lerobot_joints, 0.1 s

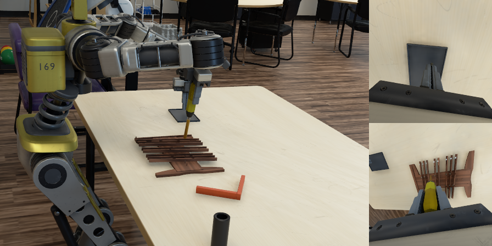R joints 104 38 -101 111 -77 71 71, 405 -77 968, 1 24 -97, 0 -97 -24, 31. L joints 86 39 -115 59 -75 65 94, 548 324 792, -1 -4 -100, 98 -22 0, 2. Torso joints 388. Base. Camera -263 -1587 1481, 37 86 -34, 93 -37 7
{"right_j1.pos": 104.1, "right_j2.pos": 38.0, "right_j3.pos": -101.1, "right_j4.pos": 110.7, "right_j5.pos": -76.9, "right_j6.pos": 70.5, "right_j7.pos": 70.6, "right_grip.pos": 28, "left_j1.pos": 86.4, "left_j2.pos": 38.8, "left_j3.pos": -115.2, "left_j4.pos": 58.6, "left_j5.pos": -74.6, "left_j6.pos": 64.8, "left_j7.pos": 94.0, "left_grip.pos": 1, "t1.pos": 387.5, "forward.pos": 0.0, "left.pos": 0.0, "turn_left.pos": 0.0}

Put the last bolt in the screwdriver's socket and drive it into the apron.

{"right_j1.pos": 96.5, "right_j2.pos": 37.8, "right_j3.pos": -97.2, "right_j4.pos": 108.1, "right_j5.pos": -76.5, "right_j6.pos": 58.6, "right_j7.pos": 66.9, "right_grip.pos": 19, "left_j1.pos": 87.2, "left_j2.pos": 42.0, "left_j3.pos": -113.4, "left_j4.pos": 65.2, "left_j5.pos": -75.0, "left_j6.pos": 64.5, "left_j7.pos": 82.7, "left_grip.pos": 0, "t1.pos": 387.6, "forward.pos": -0.1, "left.pos": 0.0, "turn_left.pos": 0.0}
